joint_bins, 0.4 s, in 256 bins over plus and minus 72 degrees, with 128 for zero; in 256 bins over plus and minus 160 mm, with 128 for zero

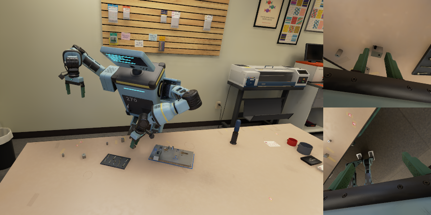R joints 10 128 36 116 126 -83 43, 415 -311 291, 0 0 -100, 0 -100 0, 110. L joints 136 42 -127 119 -81 44 -32, 424 138 29, -5 -33 -94, 99 -16 0, 37. Torso joints 353. Base. Camera 1358 619 731, -88 -29 -38, -34 94 7

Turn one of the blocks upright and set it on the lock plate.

129 128 129 127 129 127 128 255 125 130 132 128 126 131 129 85 124 128 128 128
